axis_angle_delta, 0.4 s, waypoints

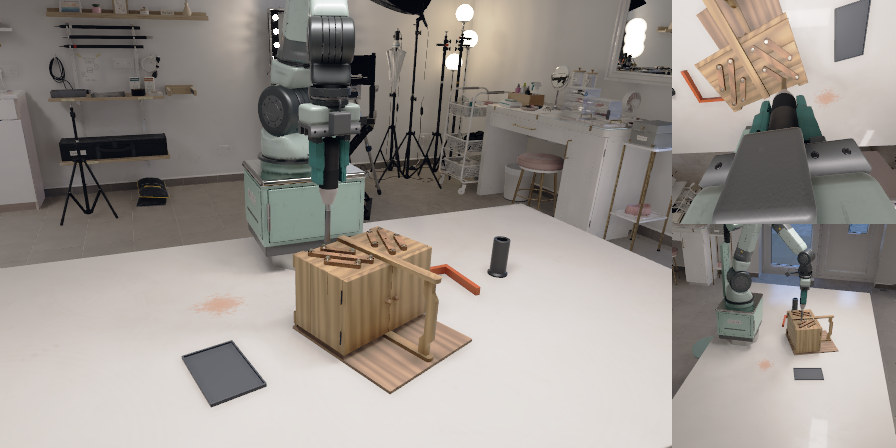R 352 -66 314, 0 0 -100, 13 -99 0, 35. Camera 1160 -374 549, -87 35 -35, 37 93 2

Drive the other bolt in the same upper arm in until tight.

position: -1.0 -0.2 -0.5; rotation: 0.03 -1.00 -0.02 0.1; gripper: 0.0
